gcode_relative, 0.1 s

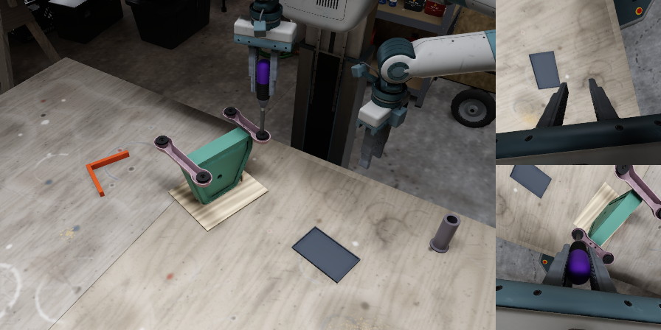R 468 41 352, 0 0 -100, 23 -97 0, 33. L 449 325 249, -1 0 -100, -98 22 0, 40. Base. Camera 1258 484 976, -61 -37 -70, -53 85 0

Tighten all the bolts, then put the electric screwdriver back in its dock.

T1 G91 G1 X-0.1 Y-0.1 Z-2.2 A0.0 B0.0 C0.0 S23.2
